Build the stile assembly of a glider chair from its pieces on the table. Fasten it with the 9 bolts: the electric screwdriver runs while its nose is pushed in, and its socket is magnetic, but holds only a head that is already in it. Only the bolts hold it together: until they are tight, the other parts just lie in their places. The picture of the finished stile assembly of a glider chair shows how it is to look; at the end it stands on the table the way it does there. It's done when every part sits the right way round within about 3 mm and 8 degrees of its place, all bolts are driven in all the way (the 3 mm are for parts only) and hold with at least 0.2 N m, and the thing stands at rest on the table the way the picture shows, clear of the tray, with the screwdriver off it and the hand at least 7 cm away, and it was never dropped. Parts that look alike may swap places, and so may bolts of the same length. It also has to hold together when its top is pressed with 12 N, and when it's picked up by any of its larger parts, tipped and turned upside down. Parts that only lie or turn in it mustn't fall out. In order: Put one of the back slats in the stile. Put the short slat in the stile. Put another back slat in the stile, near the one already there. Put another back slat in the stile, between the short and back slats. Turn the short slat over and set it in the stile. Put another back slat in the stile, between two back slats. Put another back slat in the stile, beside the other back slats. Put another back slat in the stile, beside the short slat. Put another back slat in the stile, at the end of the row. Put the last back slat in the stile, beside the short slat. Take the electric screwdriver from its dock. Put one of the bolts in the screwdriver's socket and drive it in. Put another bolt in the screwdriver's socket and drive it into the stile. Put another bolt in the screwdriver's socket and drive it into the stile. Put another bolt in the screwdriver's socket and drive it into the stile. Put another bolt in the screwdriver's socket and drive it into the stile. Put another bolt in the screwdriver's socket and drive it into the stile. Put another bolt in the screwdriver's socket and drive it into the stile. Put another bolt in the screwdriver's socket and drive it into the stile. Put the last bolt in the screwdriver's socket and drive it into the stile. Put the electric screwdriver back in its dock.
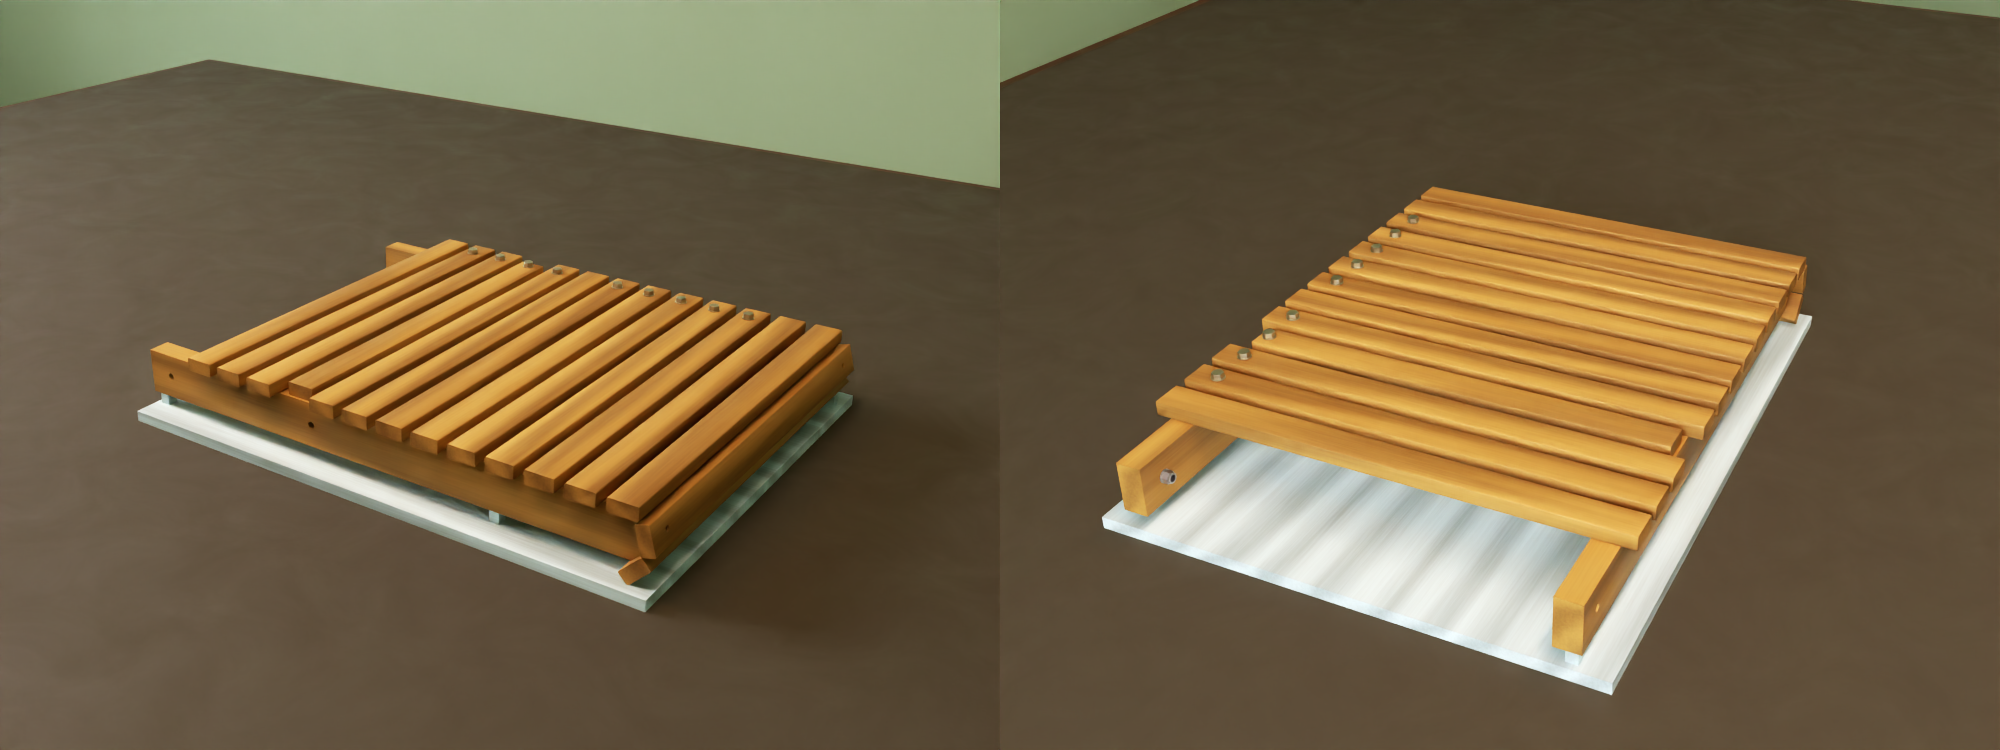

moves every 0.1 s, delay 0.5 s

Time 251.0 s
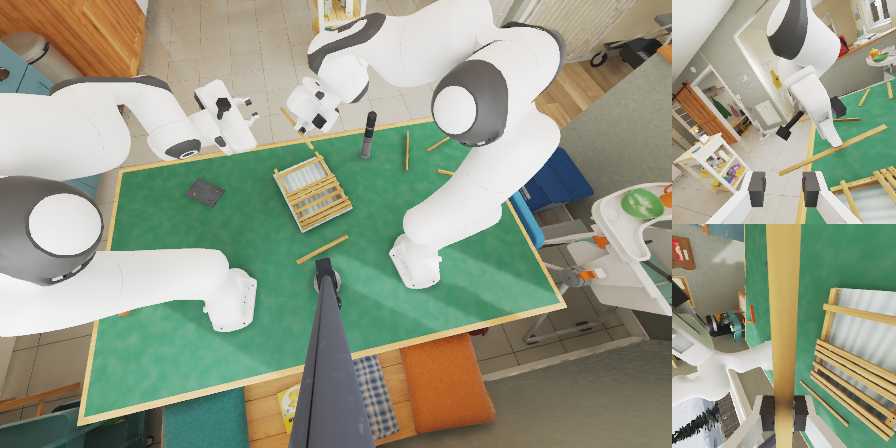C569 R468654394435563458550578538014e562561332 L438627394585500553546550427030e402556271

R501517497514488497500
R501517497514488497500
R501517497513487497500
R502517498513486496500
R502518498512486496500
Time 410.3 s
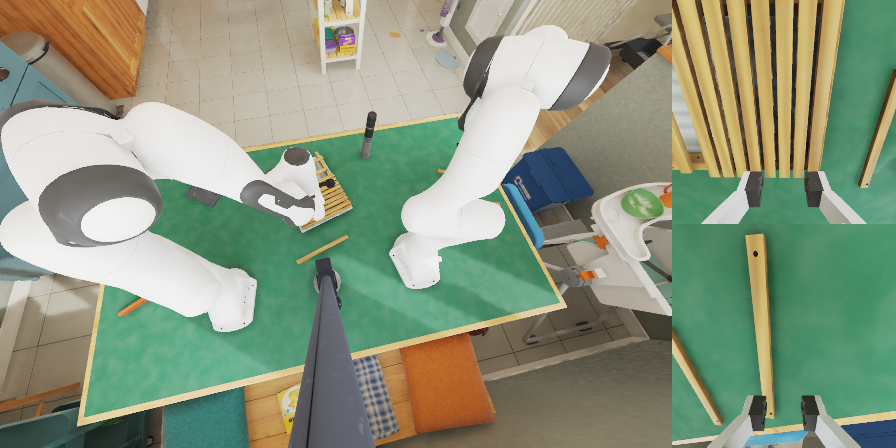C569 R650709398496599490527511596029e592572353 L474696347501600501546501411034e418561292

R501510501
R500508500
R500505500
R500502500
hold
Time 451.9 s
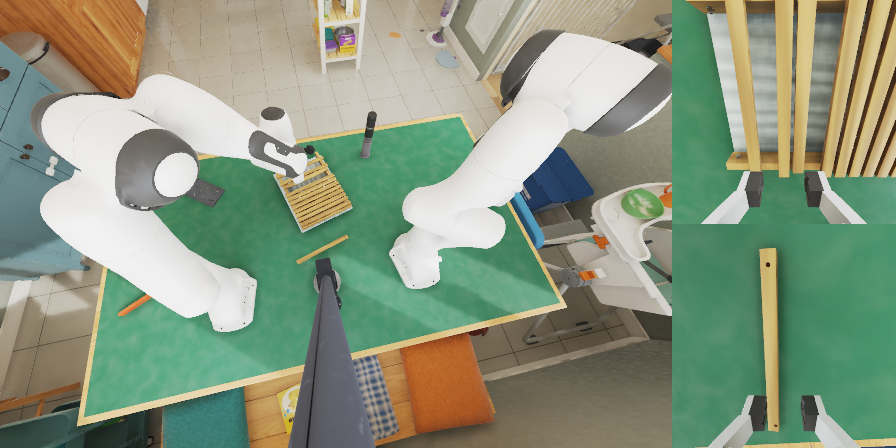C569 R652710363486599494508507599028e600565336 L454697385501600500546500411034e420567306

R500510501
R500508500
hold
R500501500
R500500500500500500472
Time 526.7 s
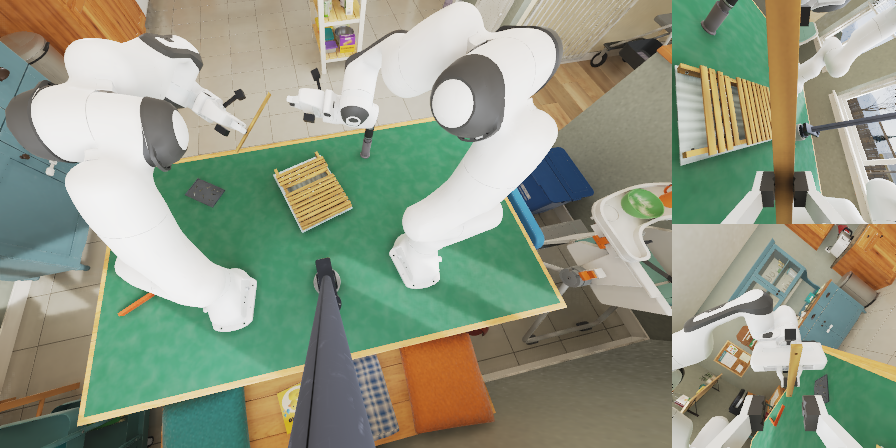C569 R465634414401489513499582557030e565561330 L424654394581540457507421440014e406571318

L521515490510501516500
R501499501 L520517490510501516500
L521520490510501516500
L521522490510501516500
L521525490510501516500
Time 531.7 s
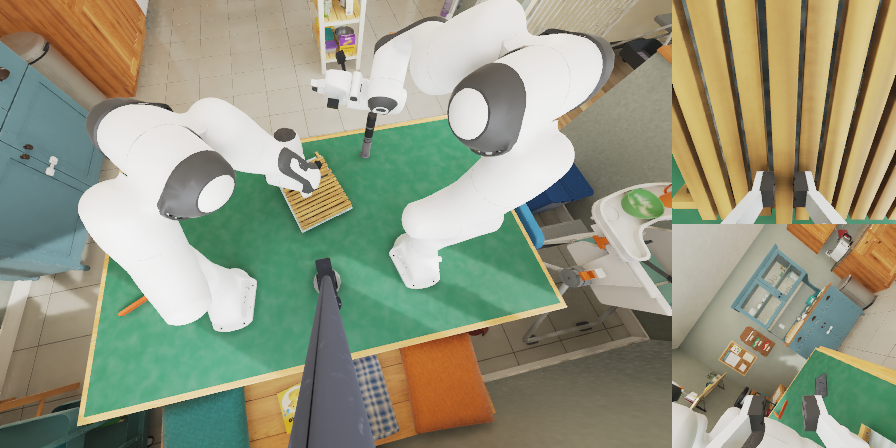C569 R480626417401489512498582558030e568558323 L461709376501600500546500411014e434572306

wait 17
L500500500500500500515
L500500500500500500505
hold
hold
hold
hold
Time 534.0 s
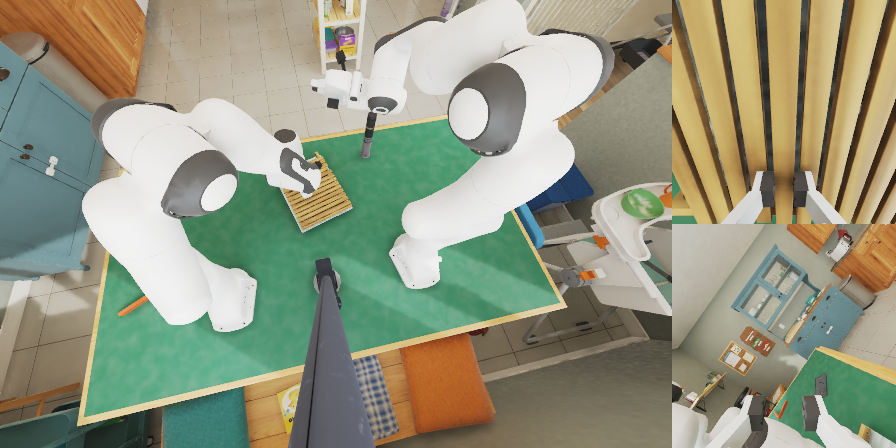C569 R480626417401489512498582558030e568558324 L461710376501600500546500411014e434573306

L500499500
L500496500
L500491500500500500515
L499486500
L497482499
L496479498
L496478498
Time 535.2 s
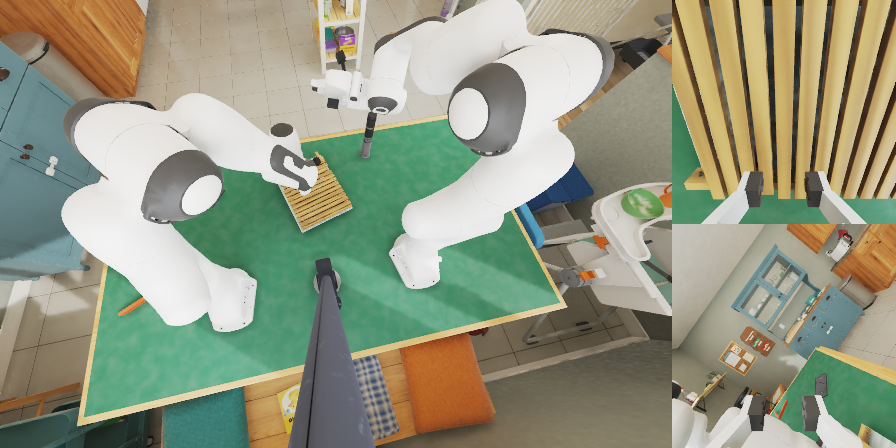C569 R480626417401489512498582558030e568558324 L460701376501600501546500411034e428567300

hold
hold
hold
hold
hold
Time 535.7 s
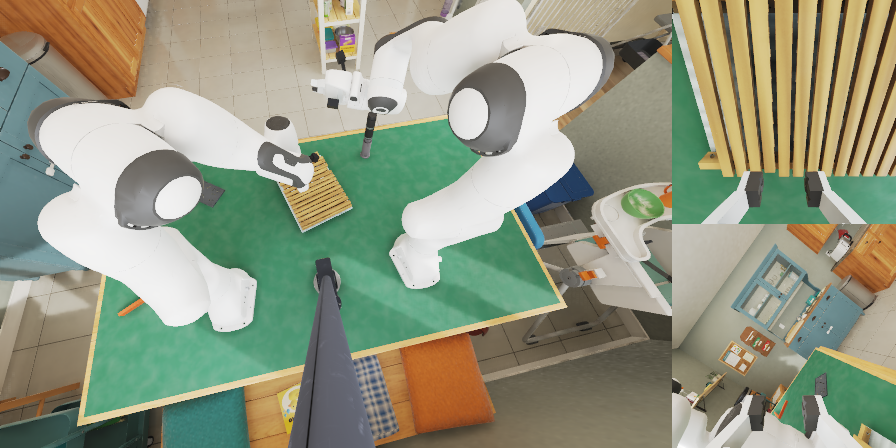C569 R480626417401489512498582558030e568558324 L459696375501600500546500411034e425565298

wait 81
R500500500500500500532 L500500500500500500526
R503501500501500498500 L494500501
R507502501503500496500 L486501501
R513503502505500493500 L473501502500499500500
R518505503506500489500 L462502503500498500500
R523506503508499486500 L453502503500498500500
R525507504510499485500 L449502501500498500500
R526508504510498484500 L446502502500498500500
R526508504510498484500 L445503503500498500500e488498502
R527507504509497484500 L446503503500498501500
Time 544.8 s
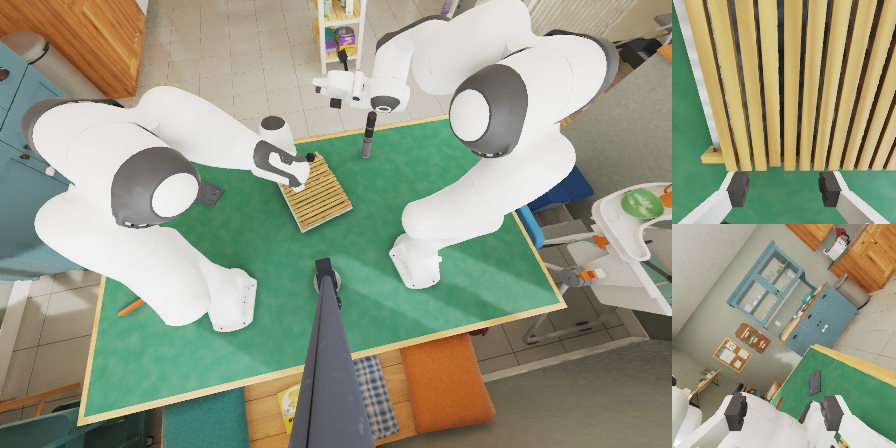C569 R484627418401496512505579562062e569558321 L451697376501600500546500411060e421564299

R527507504509496484500 L446502502500497501500
R526507504509496484500 L445502502
R526508503509495484500 L446503502500498500500
R527508503509495484500 L446503502500497501500
R527507503509494484500 L446503502
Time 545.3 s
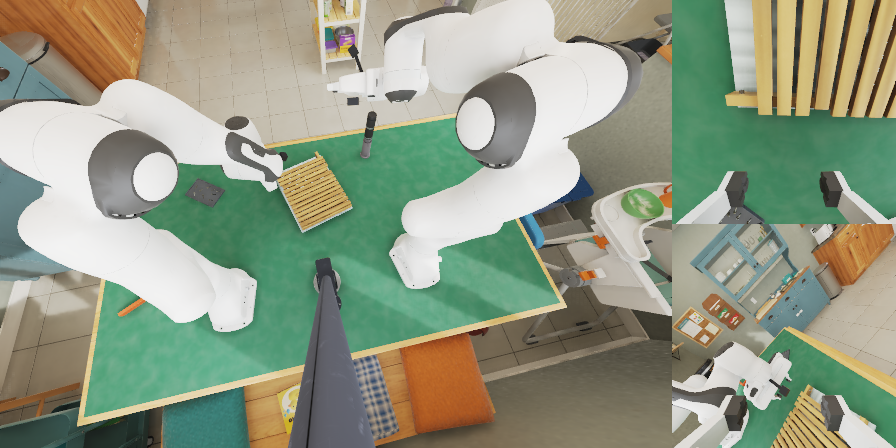C569 R498631420403522511523562575062e570557314 L423698377501600501549500413060e413563300

R527507504508494484500 L446502502500498501500
R526507504507493484500 L445502500499498500500e493505512
R526507504507492484500 L446502500500497500500
R527507504507492484500 L449503500500497501500
R527507504506492484500 L459508499
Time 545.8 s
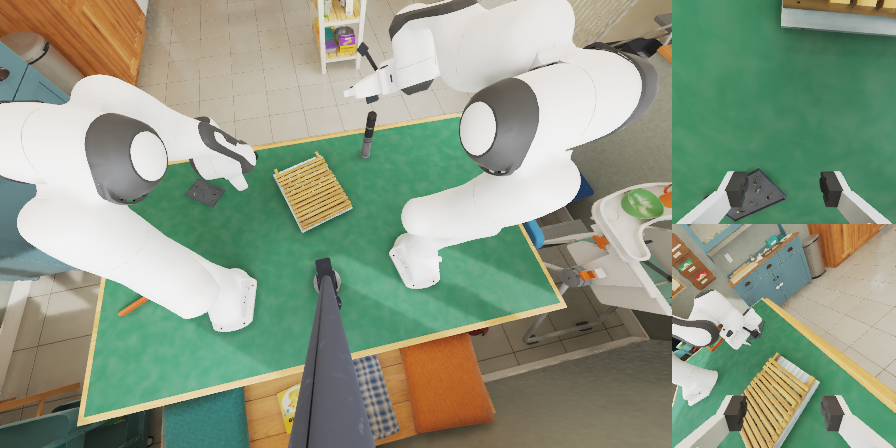C569 R512635421412547509531540586062e571557311 L394699378501600501553500415060e407563303

R526506503506491484500 L471513500500499501500
R527507503506491484500 L485515500
R527507504505491484500 L494513500
R526507504504490485500 L499508500
R524508504504490486500 L500504500
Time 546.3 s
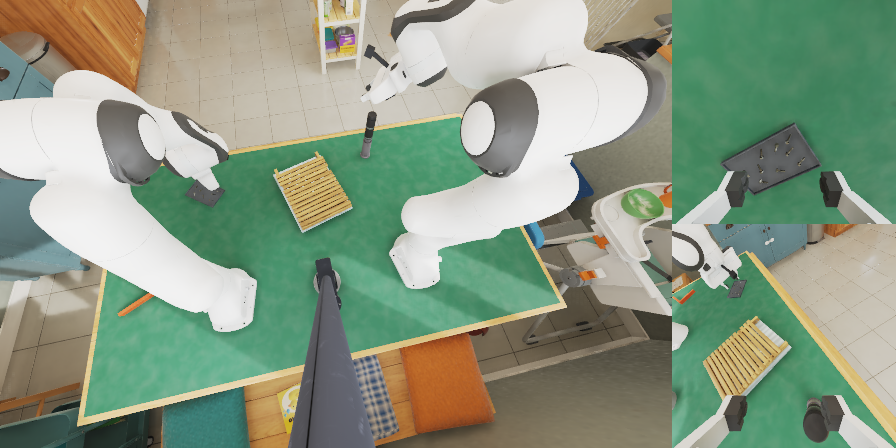C569 R527639423428570507527519594062e571557310 L366701379501600500556500417060e403566310

R517513503503493489500
R508518501502495492500
R500519500501497495500
R496515499
R496508500
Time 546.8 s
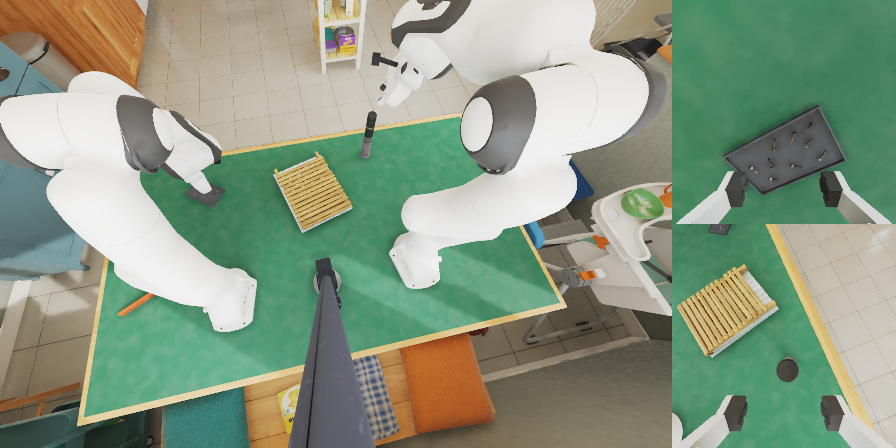C569 R541643425450586503513503599062e572557311 L360707379500600500556500417060e402570316

R499503500
hold
hold
hold
hold
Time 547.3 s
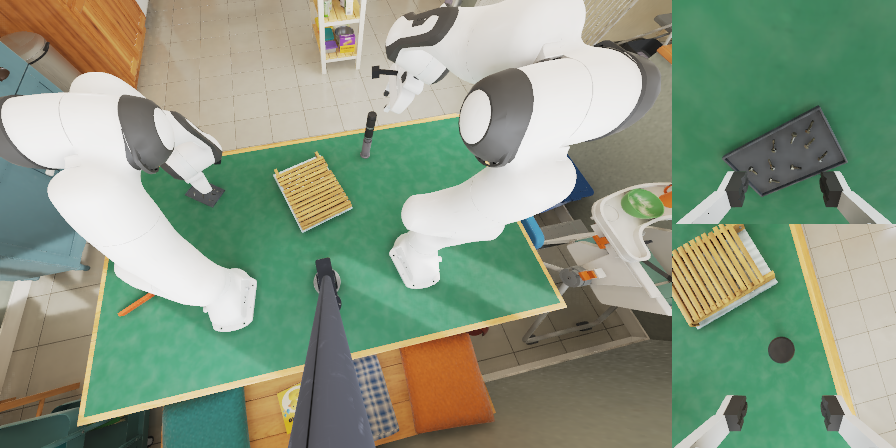C569 R544651426459591503506500600062e572557315 L360707379500600500556500417060e402570316

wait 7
R500500500500500500490
R498503500
R494508500
R490515499
R487520499
R486523499
R487522499
R490520500
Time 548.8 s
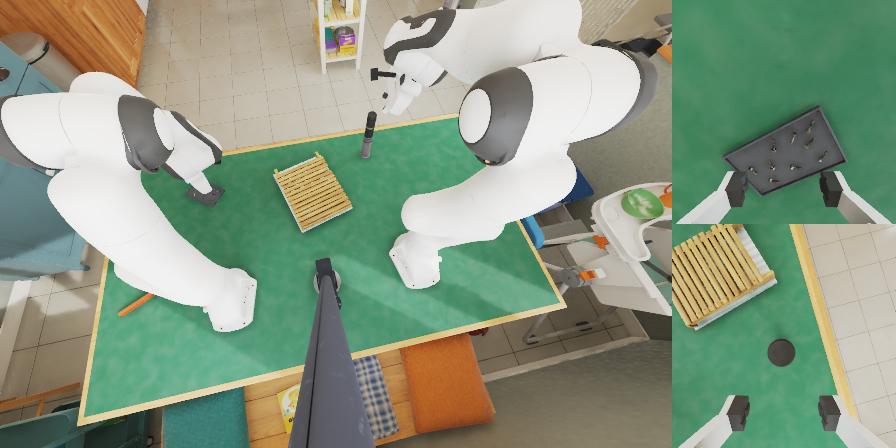C569 R543652426459591503506500600052e572557316 L360707379500600500556500417060e402570316

R491519501
R492517500
R493513500
R496510500
R497508500
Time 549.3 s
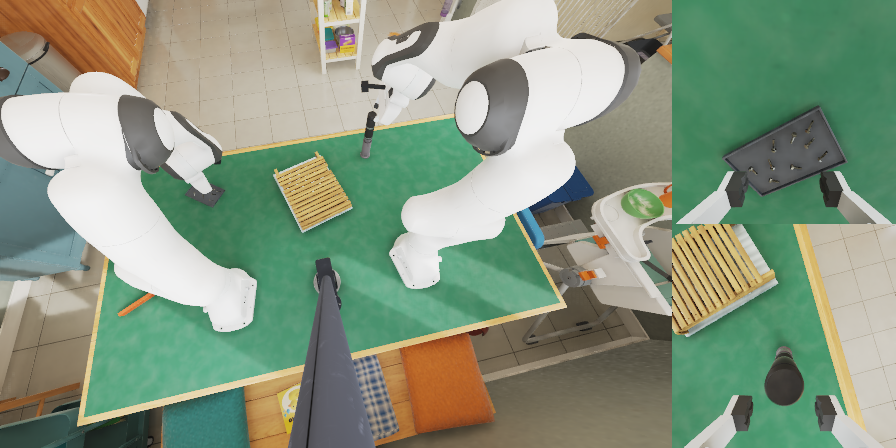C569 R536663425459591503506500600052e571558322 L360707379500600500556500417060e402570316

R498505500
hold
hold
R501499500500500500460
R501500500500500500460
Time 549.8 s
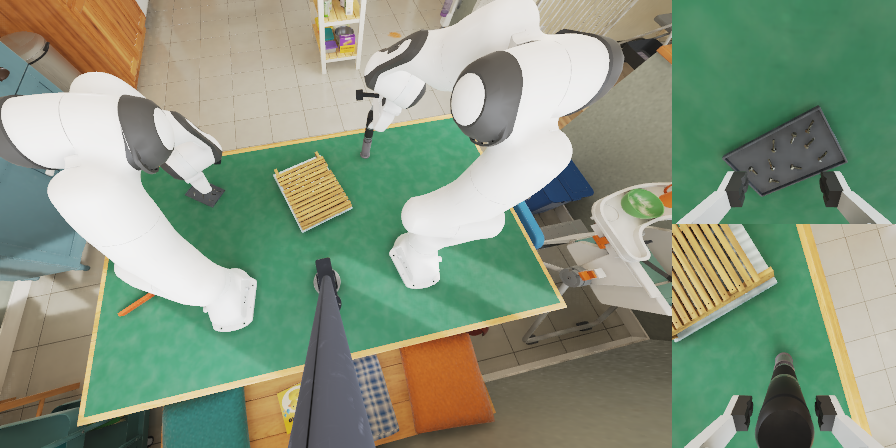C569 R533670426459591503506500600052e571559327 L360707379500600500556500417060e402570316

R500500500500500500460
R500500500500500500464
hold
hold
hold
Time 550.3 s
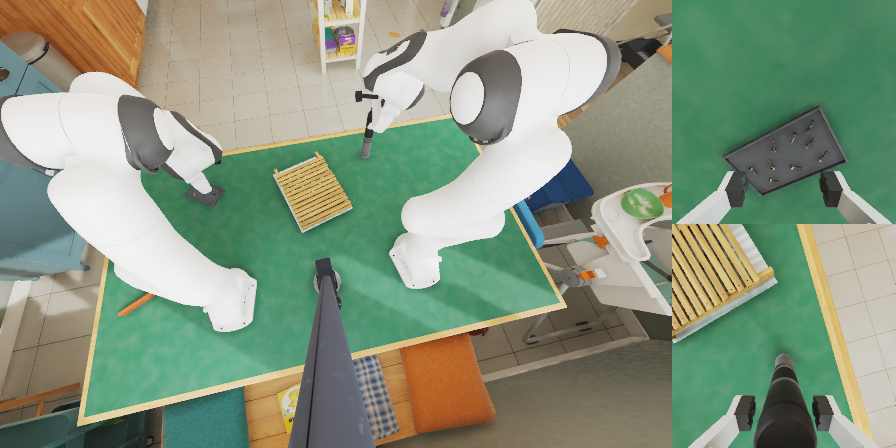C569 R533671426459591503506500600036e571559327 L360707379500600500556500417060e402570316

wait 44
L498500500500499500460
L493500500500496500460
L487501499500493500460
L480502497500490500460
L479505496500489500471
L483513498500491500500
L491518500500495500500
L496518499e500512515
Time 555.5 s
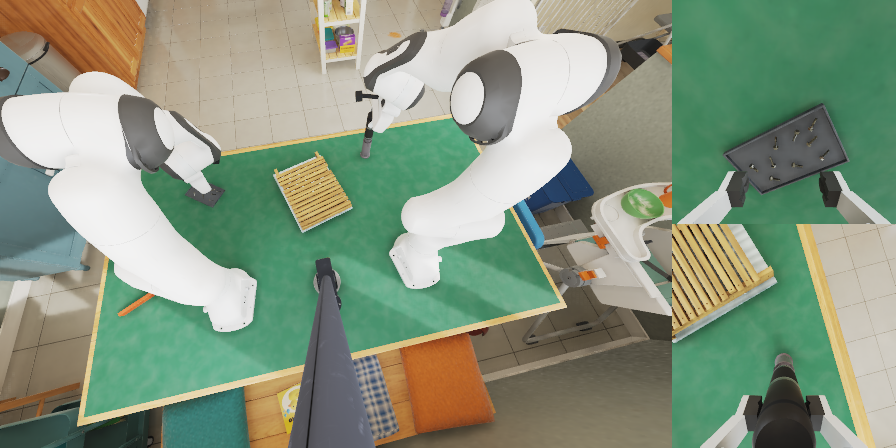C569 R533671426459591503506499600036e571559327 L358707379500600500561500421045e402570317

L499512500
hold
L500502499
hold
hold
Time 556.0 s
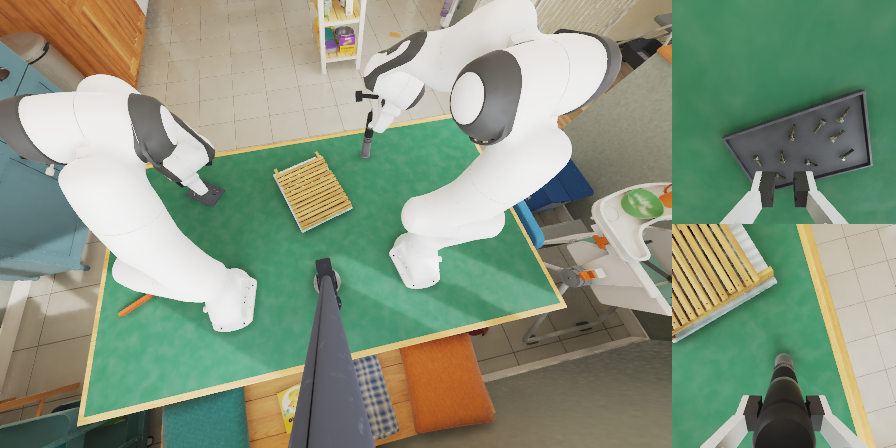C569 R533671426459591503506499600036e571559327 L350713378500600500571500429016e399575323

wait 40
L500502500500500500494
L499506500
L499510500
L500510500
L500508501
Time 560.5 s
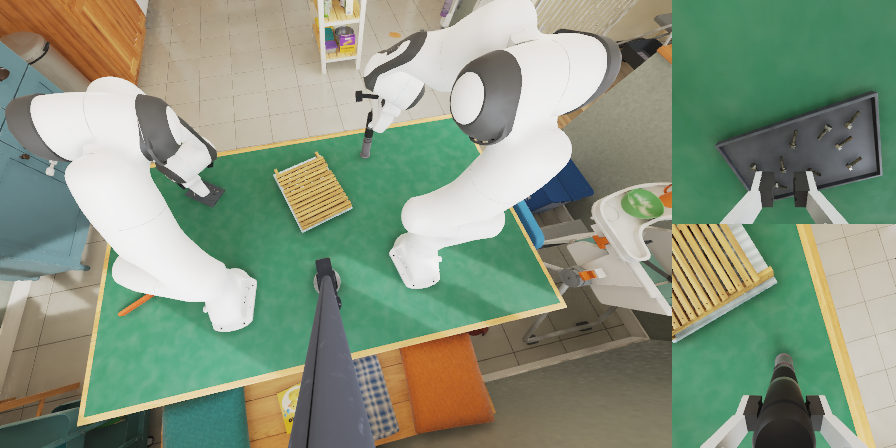C569 R533671426459591503506499600036e571559327 L351715377500600500570500429016e399576324

L499505501
L500503500
L500502500
hold
hold
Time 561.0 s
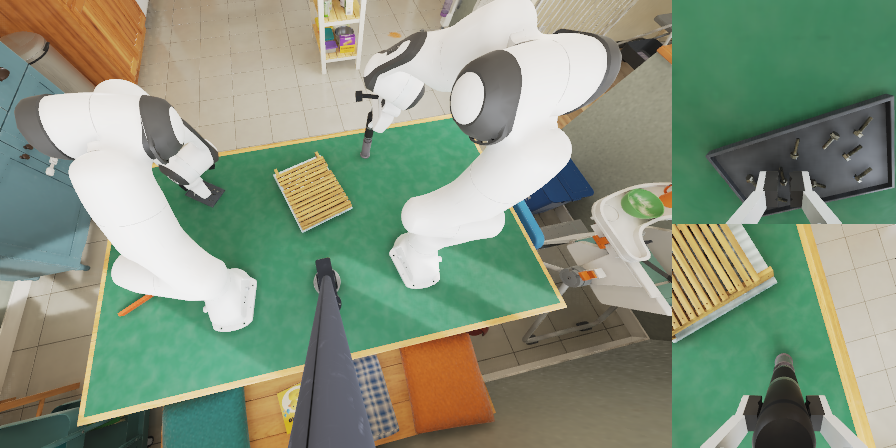C569 R533671426459591503506499600036e571559327 L350719378500600500571500429009e398579327

L500500500
hold
hold
hold
L500500500500500500497
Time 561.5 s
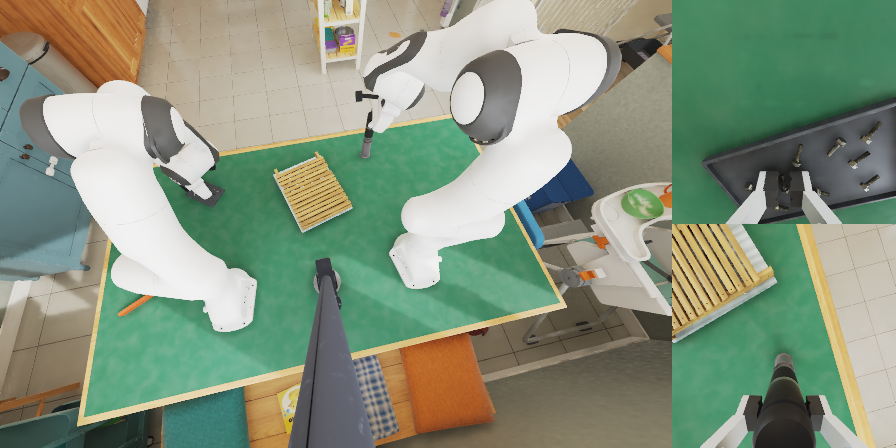C569 R533671426459591503506499600036e571559327 L350720378500600500570500429009e398580328

hold
hold
hold
L500500500500500500497
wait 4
L500500500500500500509
hold
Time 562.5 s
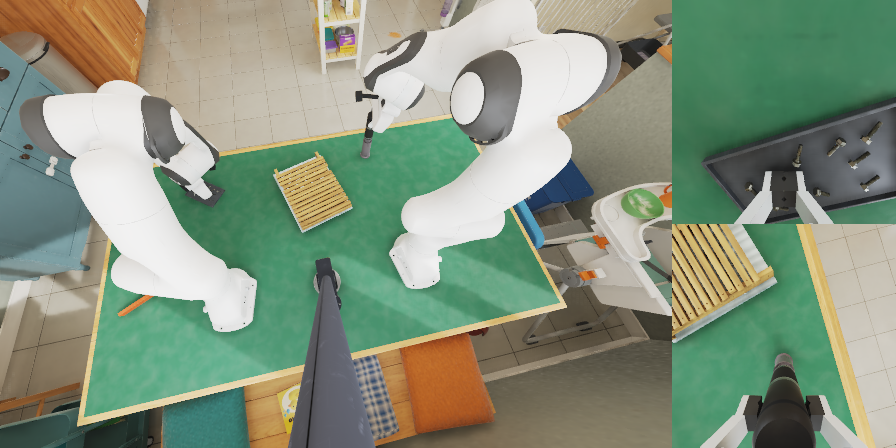C569 R533671426459591503506499600036e571559327 L350720378500600500570500429001e398580328

hold
hold
hold
L500500500500500500509
hold
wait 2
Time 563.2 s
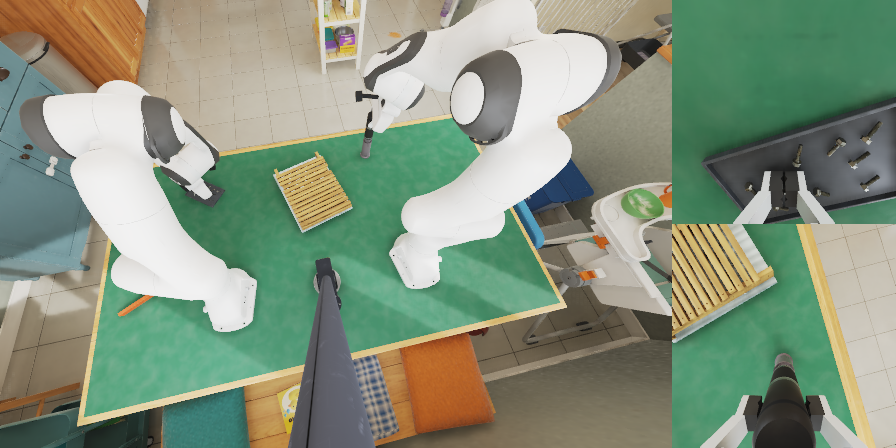C569 R533671426459591503506499600036e571559327 L350720378500600500570500429002e398580328

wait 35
L500497500
L500491500
L500484500
L503480500499499499500
L509479502498497498500
L519482504496494497500
L529487506494491495500
L539492508492489493500e514497495
L544494509491487491500
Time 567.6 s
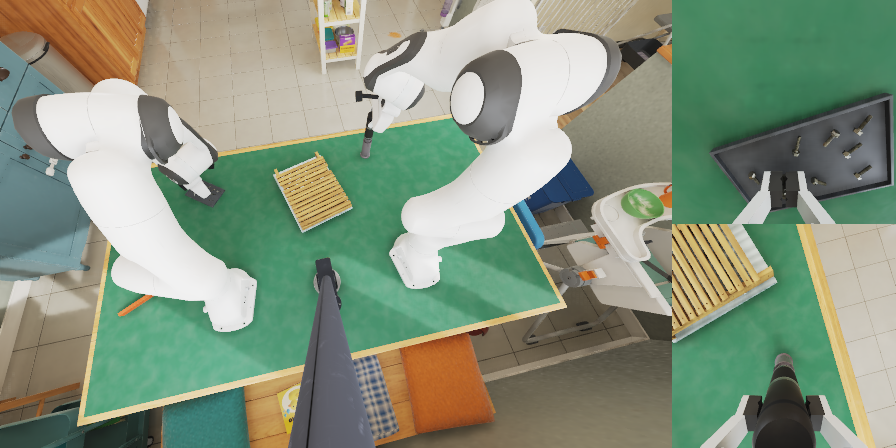C569 R533671426459591503506499600036e571559327 L350716378500600500571500429002e399576324

L547494509490487491500
L546493509490486491500
L547492509489487492500
R500498500 L547492509488487492500e511503502
R499492500 L548493509488487493500
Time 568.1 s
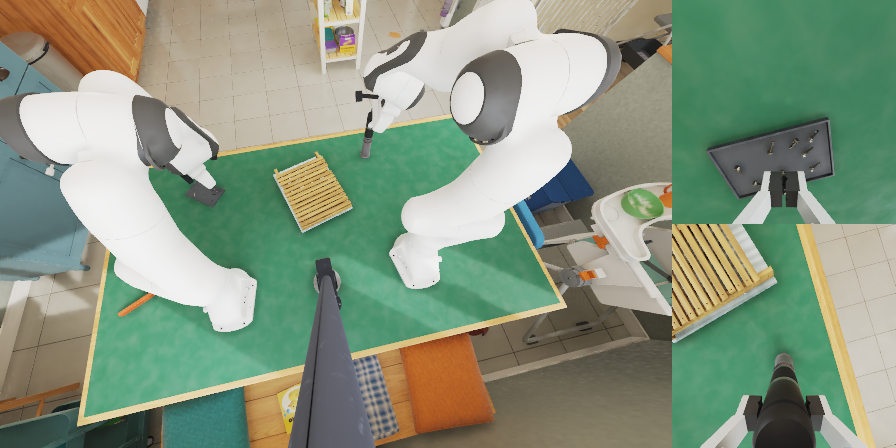C569 R533671426459591503506500600036e571559327 L365708380510599491580487442002e405572319

R499483500 L547494509488487493500
R500472500 L546493509488487493500
R501468501 L547493509487487493500
R501467501 L547493510486488494500
R500469501 L546494510486489494500
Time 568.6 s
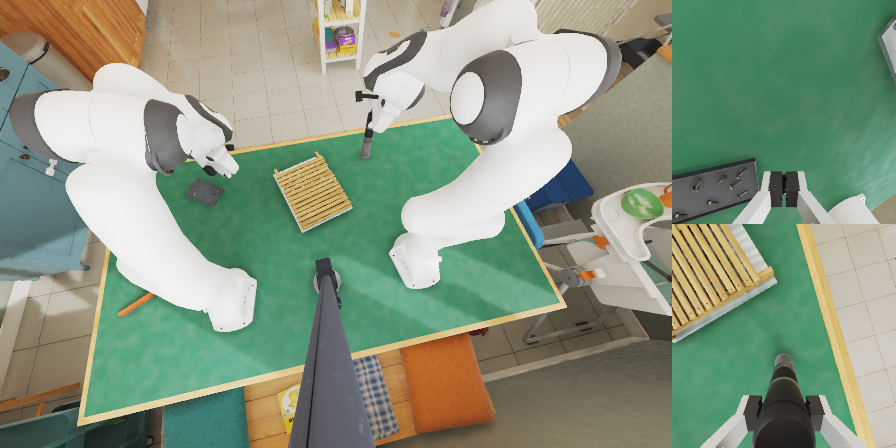C569 R533671426459591503506499600036e571559327 L390705385528593476589465469002e410573320

R500468501 L546493510486489494500e511512511
R500468500 L547493510485488495500
R500468501 L547493510484489495500
R499469500500499500500e496500488 L546493509484490495500
R496470498500496500500 L546494509484490496500
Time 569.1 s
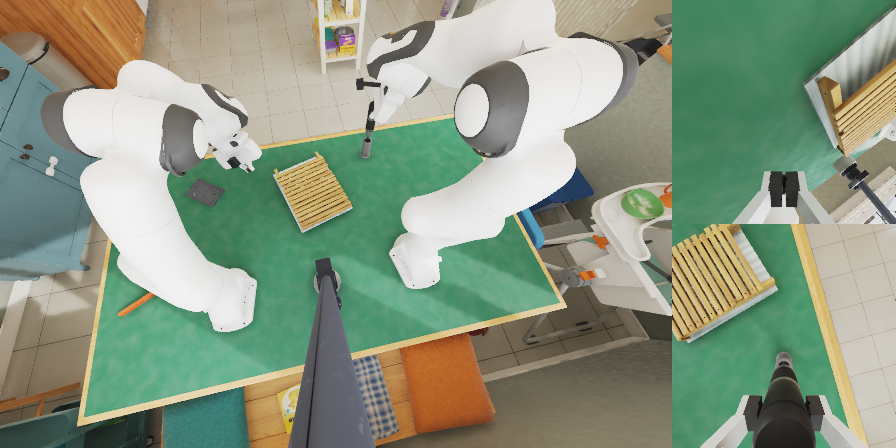C569 R533656426459591503506500600036e571557318 L415701390544582463588453500002e414577324

R491472495500493499500 L547493510484491496500
R486477491500488499500 L546493510484491496500
R482482488500485499500 L546493510483491496500
R480487487500483499500 L546494510483492497500e508521513
R479491487500482499500 L546494510482493497500
